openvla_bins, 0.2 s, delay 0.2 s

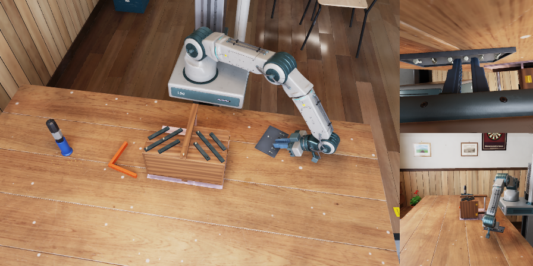R 338 45 1418, -72 3 69, -48 70 -53, 13. Base. Camera 1937, 0 -60 -80

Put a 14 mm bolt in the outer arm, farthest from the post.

128 128 128 128 129 127 0 128 128 128
